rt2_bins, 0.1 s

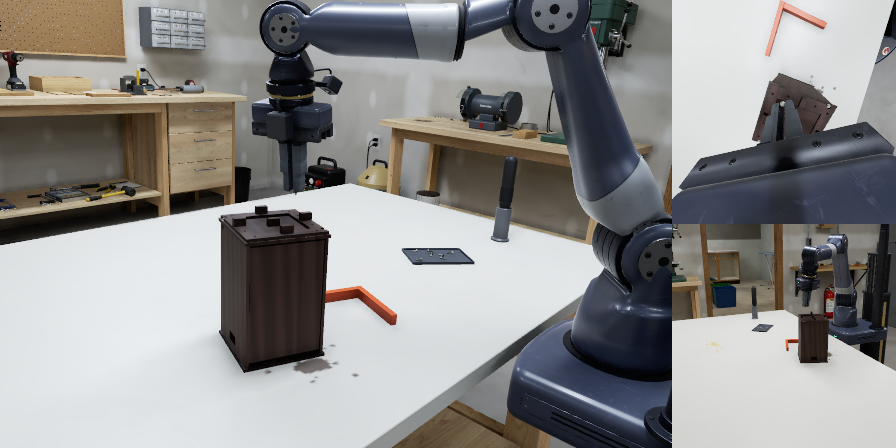R 482 303 252, 4 -13 -99, -96 -29 0, 6. Base. Camera -118 867 436, 64 -71 -29, -73 -68 6

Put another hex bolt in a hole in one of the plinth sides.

0 125 145 127 122 125 131 255 128 128 128
